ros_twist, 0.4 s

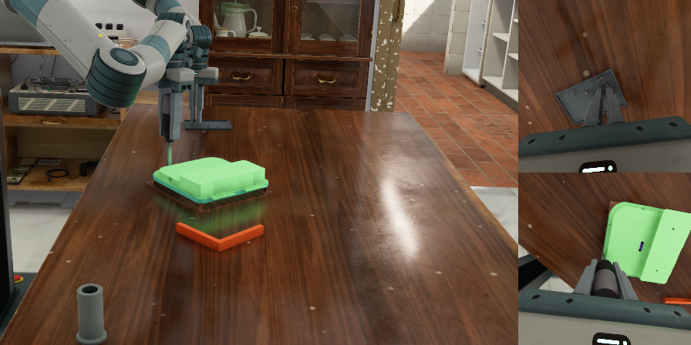R 434 -195 127, -2 -3 -100, 62 -78 1, 35. L 486 303 25, -1 -1 -100, -98 18 0, 9. Base. Camera 543 -1973 654, 6 94 -33, 100 -5 4

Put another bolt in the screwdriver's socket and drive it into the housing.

right_twist: {linear: {x: 0.017, y: 0.049, z: -0.005}, angular: {x: -0.49, y: 0.17, z: 0.00}}
right_gripper: {position: 0.025}
left_twist: {linear: {x: 0.000, y: 0.000, z: -0.016}, angular: {x: 0.02, y: 0.00, z: 0.03}}
left_gripper: {position: 0.010}
cmd_vel: {linear: {x: 0.000, y: 0.000}, angular: {z: 0.000}}
